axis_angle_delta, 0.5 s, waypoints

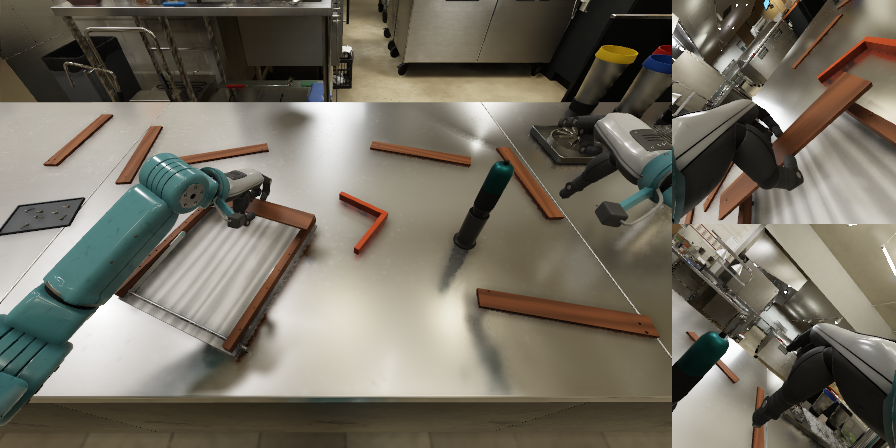R 587 -380 221, 64 0 -77, 77 0 64, 72, tips 15 -12 123, 15 105 124, 6 44 75. L 630 168 57, 17 -4 -98, -91 38 -17, 20, tips 17 -22 107, 17 -70 108, 6 -45 63. Base. Head 0 48. Camera 192 0 496, 67 0 -74, 0 -100 0

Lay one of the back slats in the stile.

right gripper: 7.2; thumb: 0.0 0.0 0.1; index: 0.0 0.0 0.0; middle: 0.0 0.0 0.0
left position: 0.2 0.0 -1.8; rotation: 0.91 -0.41 -0.03 2.0; gripper: 0.5; thumb: 0.0 -0.9 -0.3; index: 0.1 1.0 -0.4; middle: 0.0 0.0 0.0
